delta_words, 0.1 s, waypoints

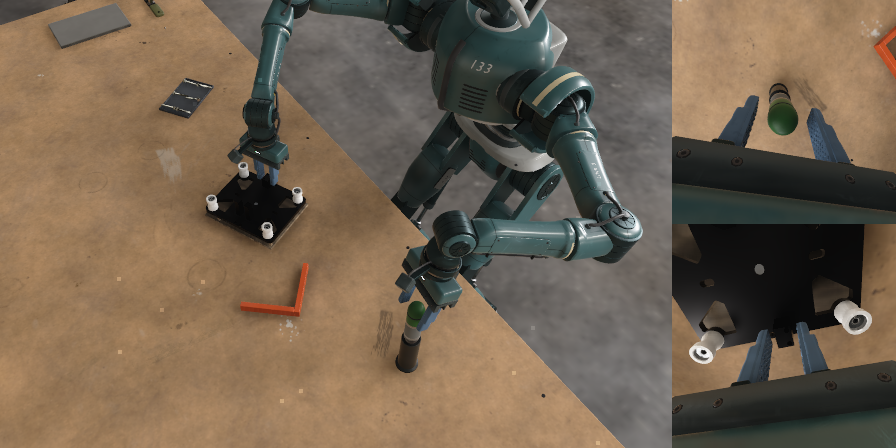R -171 1197 1099, 0 100 0, -85 0 52, 30. L 144 1041 621, -23 97 -11, -44 0 90, 56. Base. Camera 1256, 0 78 62, 100 0 0

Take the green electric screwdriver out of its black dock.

R up 17 L down 31 tipaway 0 B501500500
